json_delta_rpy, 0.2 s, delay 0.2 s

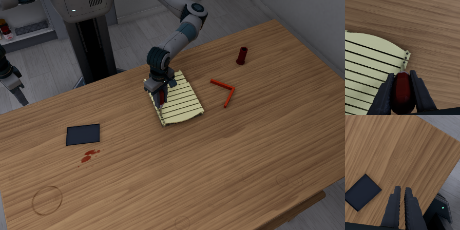R 484 -399 217, 0 0 -100, -94 -35 0, 10. L 677 116 138, 2 1 -100, 35 -94 0, 32. Base. Camera 1363 -198 1133, -50 27 -82, 46 89 2

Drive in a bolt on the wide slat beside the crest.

{"right": {"grip": 0.08}, "left": {"grip": 0.00}}
